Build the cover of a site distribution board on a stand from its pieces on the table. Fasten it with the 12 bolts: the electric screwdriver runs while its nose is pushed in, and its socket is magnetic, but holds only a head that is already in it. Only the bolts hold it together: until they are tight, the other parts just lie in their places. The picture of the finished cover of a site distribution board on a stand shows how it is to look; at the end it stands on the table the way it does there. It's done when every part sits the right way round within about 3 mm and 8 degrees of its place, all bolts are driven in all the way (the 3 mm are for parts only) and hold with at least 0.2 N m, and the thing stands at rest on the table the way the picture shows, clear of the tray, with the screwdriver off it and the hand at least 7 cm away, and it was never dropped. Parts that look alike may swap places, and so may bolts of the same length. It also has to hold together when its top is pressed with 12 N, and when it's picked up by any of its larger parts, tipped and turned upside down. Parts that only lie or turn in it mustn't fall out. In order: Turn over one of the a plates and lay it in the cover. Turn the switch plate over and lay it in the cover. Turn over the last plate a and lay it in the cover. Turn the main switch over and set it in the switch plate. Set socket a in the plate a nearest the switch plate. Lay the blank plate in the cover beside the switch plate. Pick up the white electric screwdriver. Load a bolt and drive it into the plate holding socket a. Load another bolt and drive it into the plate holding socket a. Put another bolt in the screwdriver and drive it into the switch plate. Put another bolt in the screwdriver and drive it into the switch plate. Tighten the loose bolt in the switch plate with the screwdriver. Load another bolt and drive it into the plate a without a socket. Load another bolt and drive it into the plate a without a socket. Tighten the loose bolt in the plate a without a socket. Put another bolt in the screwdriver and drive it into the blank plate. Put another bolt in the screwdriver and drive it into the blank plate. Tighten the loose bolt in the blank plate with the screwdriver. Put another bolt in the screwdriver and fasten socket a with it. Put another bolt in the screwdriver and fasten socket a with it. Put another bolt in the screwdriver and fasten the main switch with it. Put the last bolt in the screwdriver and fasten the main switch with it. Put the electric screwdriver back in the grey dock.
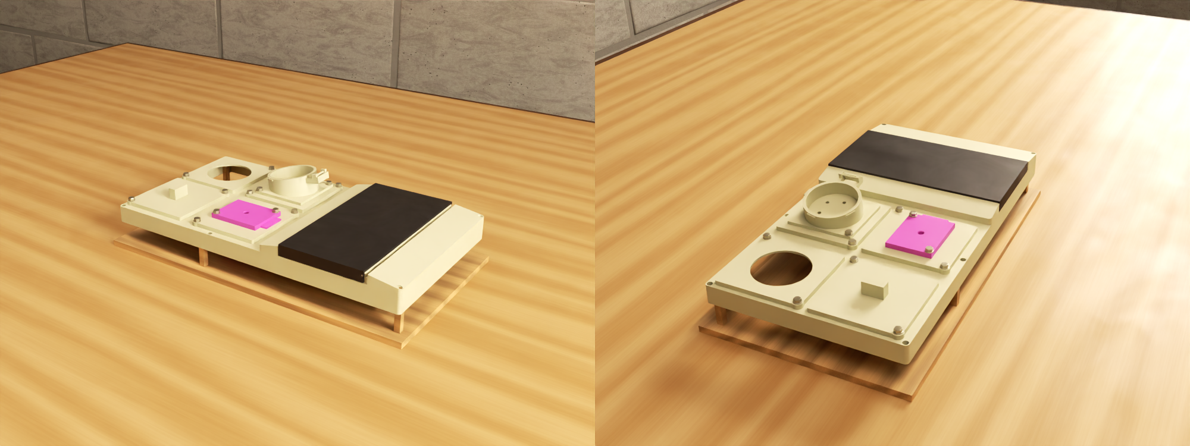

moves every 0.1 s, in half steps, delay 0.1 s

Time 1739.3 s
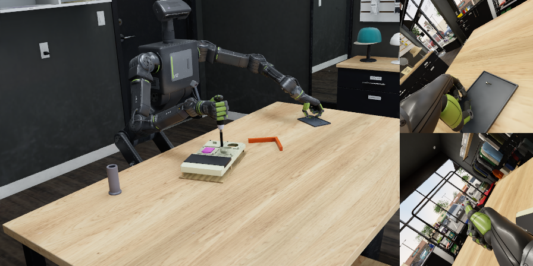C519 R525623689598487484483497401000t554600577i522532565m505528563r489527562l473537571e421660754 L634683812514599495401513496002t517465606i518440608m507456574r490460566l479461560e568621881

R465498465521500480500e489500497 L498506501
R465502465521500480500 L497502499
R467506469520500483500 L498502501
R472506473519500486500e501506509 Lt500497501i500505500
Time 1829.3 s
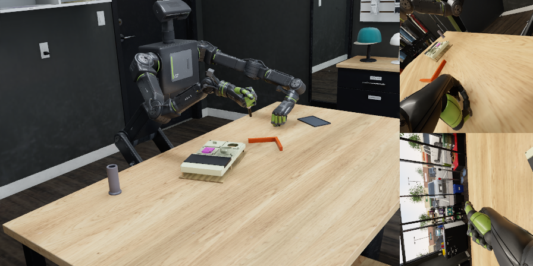C519 R552609684596473492511563423000t554600577i522532565m505528563r489527562l473537570e447642742 L585685794492600502577505564000t518462606i519449608m507456567r490459560l479459554e562624861

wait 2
Lt500497498
Lt500498499i500501500
Lt500499500i500501500
Lt500502500i500498500
Lt500504500i499496500
Lt500506501i499495500
Lt500502500i499495500
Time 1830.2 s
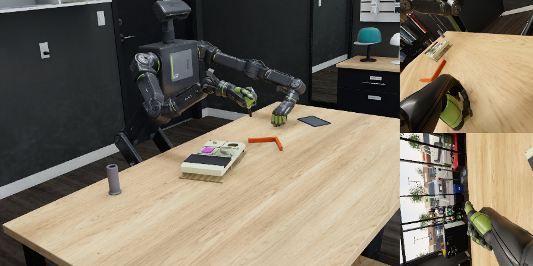C519 R552609684596473492511563423000t554600577i522532565m505528563r489527562l473537570e447642742 L586685794492600502577505564000t518464606i519447608m507456567r490459560l479459554e562624861

Li499496500
Li500498500
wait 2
L497494502
L497490502
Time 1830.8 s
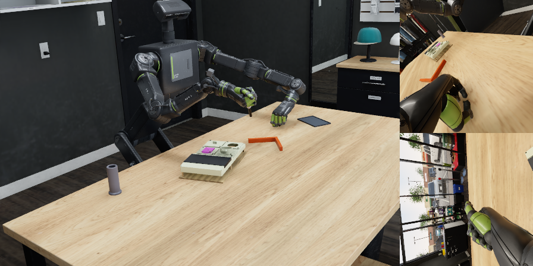C519 R552609684596473492511563423000t554600577i522532565m505528563r489527562l473537570e447642742 L586685794492600502577505564001t518465606i519442608m507456567r490459560l479459554e562624861

L498486504498494501500t500501500i500497500m500501503r500500502l500500502
L499482506498482501500m500501505l500501504
R499496503 L500482507499466503500t500501501m500500505e519502558
Re497494495 L501484509499450506500t500501501m500500504r500500502l501501503
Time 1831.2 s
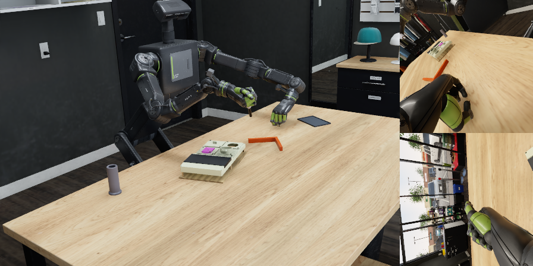C519 R552609684596473492511563423000t554600577i522532565m505528563r489527562l473537570e447642742 L585682794492600500571506571003t518466606i519440608m507457571r490459562l478460557e565624869

L502488511497438507500r500500502l500500501
L500490512497430507500r500500502l500500501
L500492512495426508500r500500502l500500501
L497494511496426509500
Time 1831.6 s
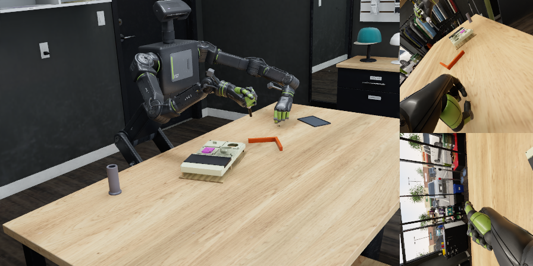C519 R553609684596473492511563423000t554600577i522532565m505528563r489527562l473537570e446641742 L586680796488599495530509595004t518467607i519439608m507457574r490459564l478461559e567626889

L496496509496428509500e502482560
L497494507497434507500r500501501
L496494505497436507500e499490533
L494496506498438508500e491522524
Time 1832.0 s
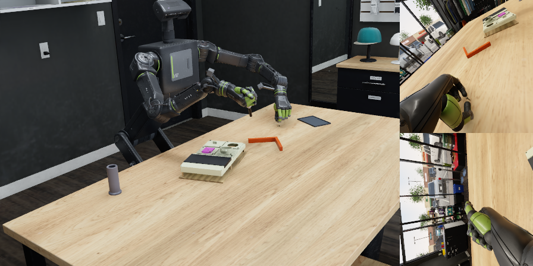C519 R553608684596473492511563423000t554600577i522532565m505528563r489527562l473537570e446641742 L586679797488598486478511597004t518467607i519439608m507457574r490460566l478461560e568622900

L494496506497436507500e481550519
L500494507497432507500e477556509
L501494509497428507500
L502494508497426507500
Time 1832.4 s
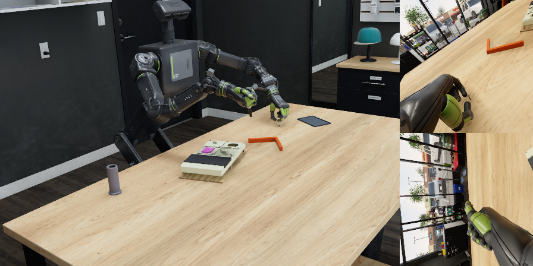C519 R553609684596473492511563423000t554600577i522532565m505528563r489527562l473537570e446641742 L585679798491598480440510579004t518467607i519439608m507457574r490460566l478461560e564630903

L500494507498424508500
L499496506498428508500
L499496506499438506500
L499496506500450504500
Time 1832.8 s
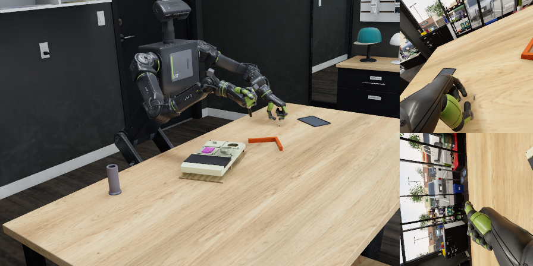C519 R553609684596473492511563423000t554600577i522532565m505528563r489527562l473537570e446641742 L585678799498597474407507535004t518467607i519439608m507457574r490460566l478461560e561638898

L498498504502468503500
L497498502501482502500
L498498501
hold
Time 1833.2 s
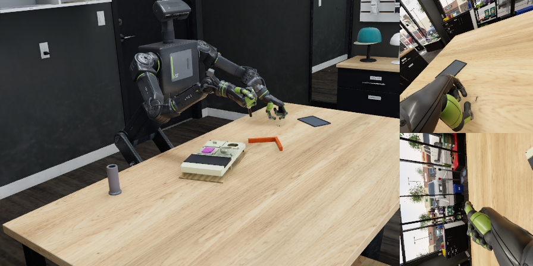C519 R553609684596473492511563423000t554600577i522532565m505528563r489527562l473537570e446641742 L585678800503596474401505509004t518467607i519439608m507457574r490460566l478461560e560642892

hold
hold
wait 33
L499500498
L500504493500498500500
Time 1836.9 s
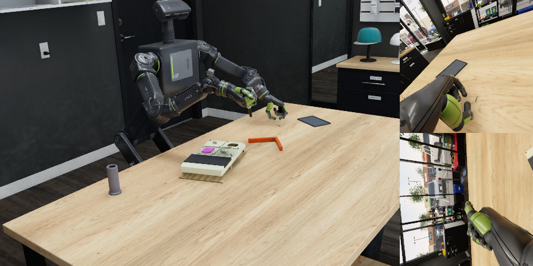C519 R553609684596473492511563423000t554600577i522532565m505528563r489527562l473537570e446641742 L585678800502597474401505509004t518467607i519439608m507457574r490460566l478461560e560642891

L502510487
L502518480500498500500
L502522480e497504476
L502520487
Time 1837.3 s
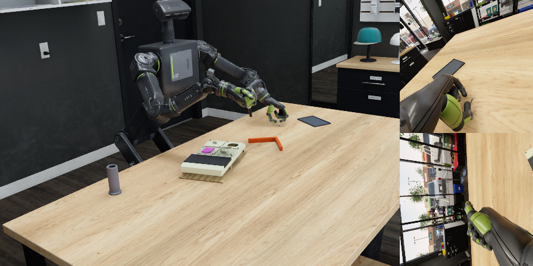C519 R552609684596473492511563423000t554600577i522532565m505528563r489527562l473537570e446641742 L586682795502597474400505507004t518467607i519439608m507457574r490460566l478461560e559643887

L502516492
L499514498
L499510503
L499508503
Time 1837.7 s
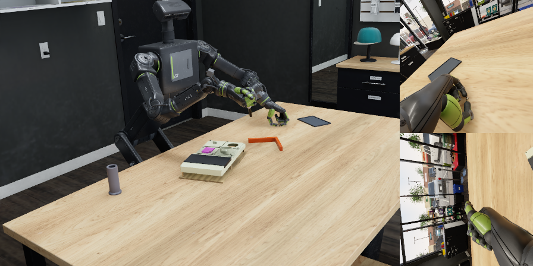C519 R552608684596473492511563423000t554600577i522532565m505528563r489527562l473537570e446641742 L586685794503597474400505508003t518466606i519439608m507457574r490460566l478461560e558644886

Li499500500
Lt499501501
Lt499497501i500505500
hold
Lt500496501i501505500
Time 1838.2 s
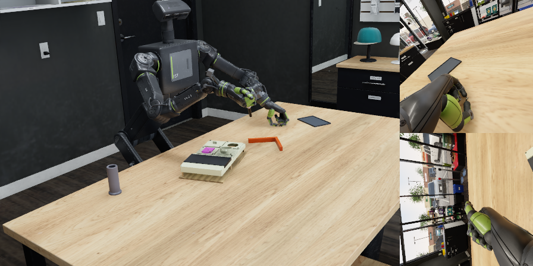C519 R552609684596473492511563423000t554600577i522532565m505528563r489527562l473537570e446641742 L586685794503596474400505508001t518465605i518441608m507457574r490460566l478461560e558644886

Li501505500
Li501505500
hold
Lt500498501
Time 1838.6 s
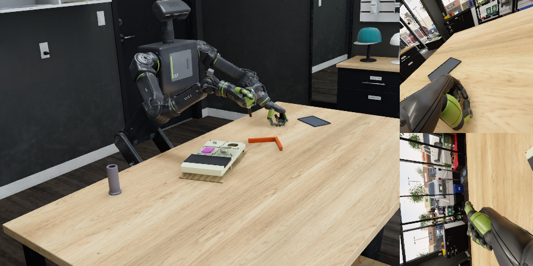C519 R552609684596473492511563423000t554600577i522532565m505528563r489527562l473537570e446641742 L586685794503596474400505508000t518462605i519448608m507457574r490460566l478461560e558644886

hold
Lt500497501
Lt500500501
Lt500499500i500503499m500500499r500500499l500500499
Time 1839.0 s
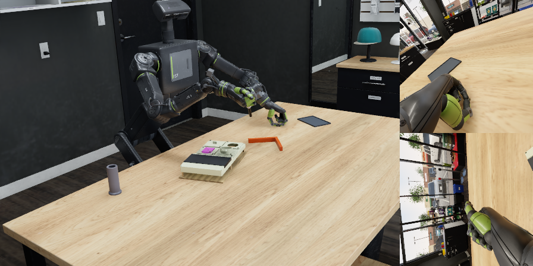C519 R552609684596473492511563423000t554600577i522532565m505528563r489527562l473537570e446641742 L586685794503596474400505508000t518461606i520448608m507457574r490460566l478461560e558644886

Lt500499499i500503498m500500497r500500497l501500497
hold
Lm500500497r500500497
Lm500500497r500500497l500500498
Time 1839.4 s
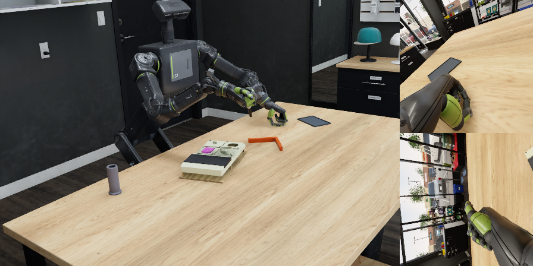C519 R552609684596473492511563423000t554600577i522532565m505528563r489527562l473537570e446641742 L586685794503596474400505508000t518462605i519449607m507457571r490460563l479461557e558644886

Lr500499498
Lm500500498r500499498l500499498
L500502504
L500498504r500499499
L500494504
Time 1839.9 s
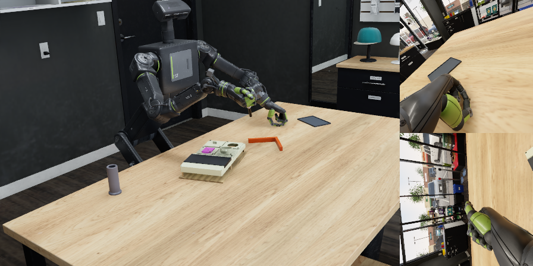C519 R552609684596473492511563423000t554600577i522532565m505528563r489527562l473537570e446641742 L586685794503597474400505508000t518462605i519449607m507456568r490459560l479460555e558644886

L500488504
L499480503
L498476501
L498480501
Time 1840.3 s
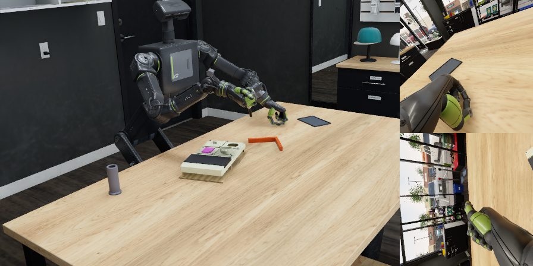C519 R553609684596473492511563423000t554600577i522532565m505528563r489527562l473537570e446641742 L586682794503597474400505507000t518462605i519449607m507456568r490459560l479460554e559643886

L499484503
hold
Lm500500499
hold
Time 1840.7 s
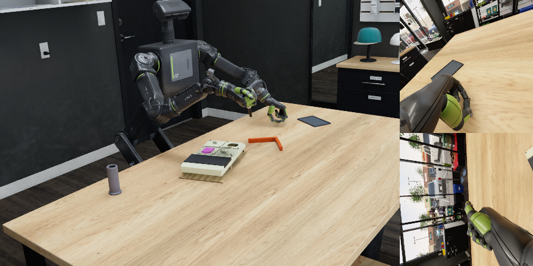C519 R552609684596473492511563423000t554600577i522532565m505528563r489527562l473537570e446641742 L586680794503597474400505508000t518462605i519449607m507456567r490459560l479460554e559642886

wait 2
Lt499498499
hold
L496496498498500501500
L492494491496500500500
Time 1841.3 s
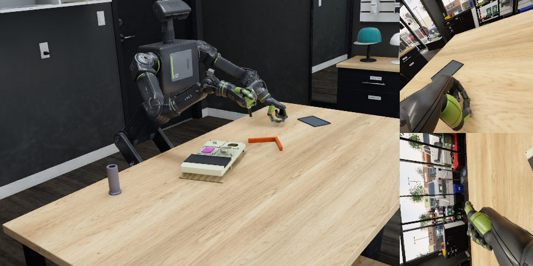C519 R552609684596473492511563423000t554600577i522532565m505528563r489527562l473537570e446641742 L586680794503597474400505508000t517462605i519449607m507456567r490459560l479460554e559642886

L485490479491500501500
L474488465487502501500
L462486450480504503500i500502499e492508475
L455482438476504503500
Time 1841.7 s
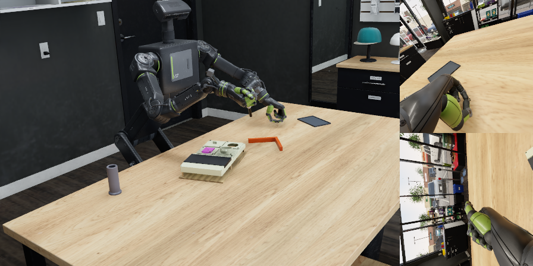C519 R553609684596473492511563423000t554600577i522532565m505528563r489527562l473537570e446641742 L583679789502595468400504508000t517462605i519449607m507456567r490459560l479460554e558644884

L452480433473504502500
L450484434473504502500t501498499
L449484435473504502500e480518463
L449480433473504502500
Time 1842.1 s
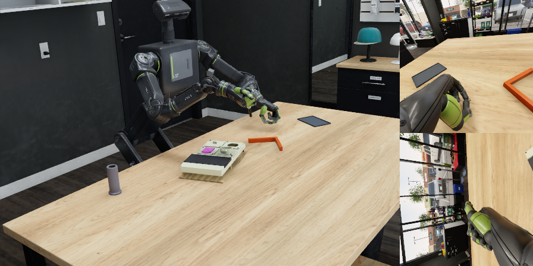C519 R552609684596473492511563423000t554600577i522532565m505528563r489527562l473537570e446641742 L573675774498587451401504510000t517462605i519449608m507456567r490459560l479460554e554647876

L451480432473504502500
L451484432474504504500
L451488432473504505500e469514458
L453488431472504503500
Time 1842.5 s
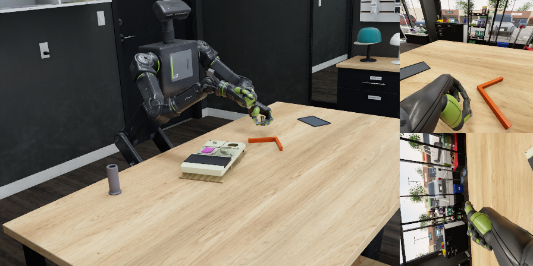C519 R552609684596473492511563423000t554600577i522532565m505528563r489527562l473537570e446641742 L562671758495576435401504513000t518462605i519449608m507456567r490459560l479460554e549651867

L453486435473504502500
L457486445478504502500
L467488457482502502500e475506471
L480492475488502500500
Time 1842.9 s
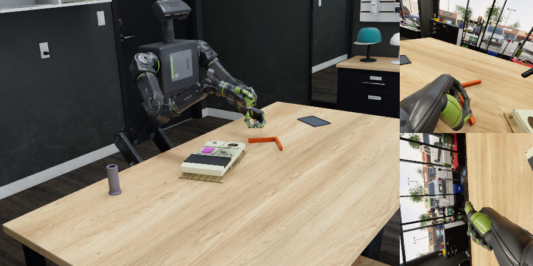C519 R552609684596473492511563423000t554600577i522532565m505528563r489527562l473537570e446641742 L551668741491561421401504515000t518462605i519449608m507456567r490459560l479460554e540655857

L488494488493502500500
hold
hold
hold
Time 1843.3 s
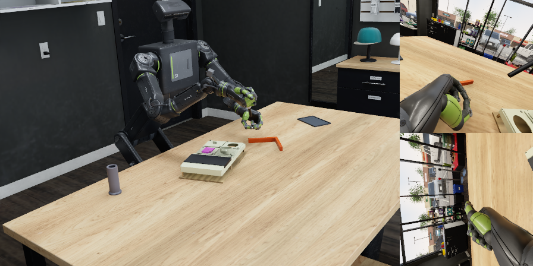C519 R552609684596473492511563423000t554600577i522532565m505528563r489527562l473537570e446641742 L549667738490558419401505516000t518462605i519449608m507456567r490459560l479460554e539655856

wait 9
Lt500497499
hold
hold
hold
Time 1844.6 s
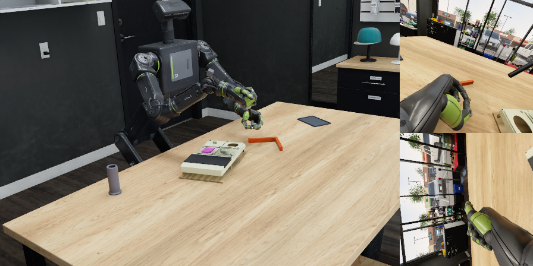C519 R552609684596473492511563423000t554600577i522532565m505528563r489527562l473537570e446641742 L549667738490558419401505516000t518462606i519449608m507456567r490459560l479460554e539655856

hold
hold
hold
hold
hold
Li500502499
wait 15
R500500507501500502500 L499496503499498498500
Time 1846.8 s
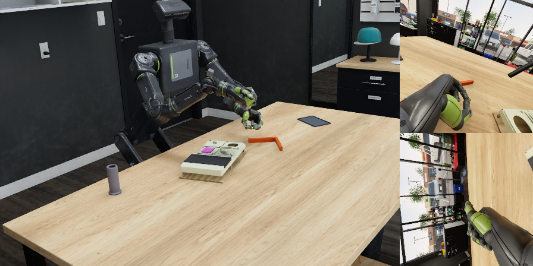C519 R552609684596473492511563423000t554600577i522532565m505528563r489527562l473537570e446641742 L549667738490558419401505516000t518462606i519449608m507456567r490459560l479460554e539655856

R500508512502502503500 L499496503498494497500
R504518521501504506500 L498496504496488493500
R507528531501508509500 L498498504493482488500
R508536540503512512500 L498500504490480487500
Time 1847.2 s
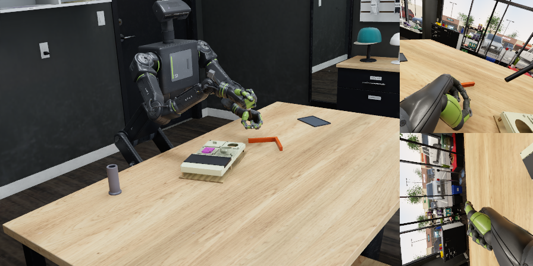C519 R553613688597477488506564423000t554600577i522532565m505528563r489527562l473537570e447644744 L549667739500556417401510507000t518462606i519449608m507456567r490459560l479460554e536657855

R509542546504514514500 L499498503490480487500
R509542546503512512500 L499498503493484488500
R509540541504510510500e524534544 L499496503495488491500
R507532534502508508500 L499498503497492495500
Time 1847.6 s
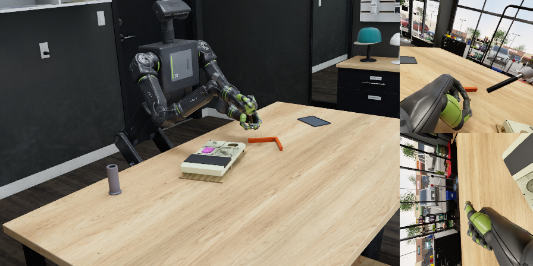C519 R555622695597485480495565424000t554600577i522532565m505528563r489527562l473537570e449650750 L549667739513551415402518496000t518462606i519449608m507456567r490459560l479460554e531659853

R506526529
R504516518501502502500e508514521
R502508511
R501500506501500502500e509506511
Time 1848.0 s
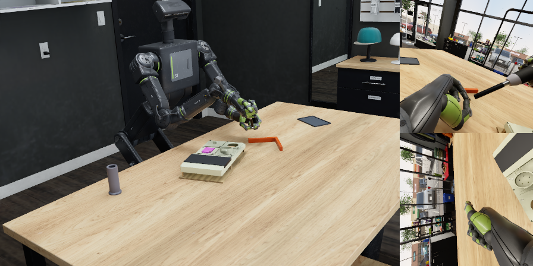C519 R556628700597487477491566425000t554600577i522532565m505528563r489527562l473537570e452655757 L549667739516550415402520493000t518462606i519449608m507456567r490459560l479460554e530659852

L499496503
hold
hold
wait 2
Li500502500
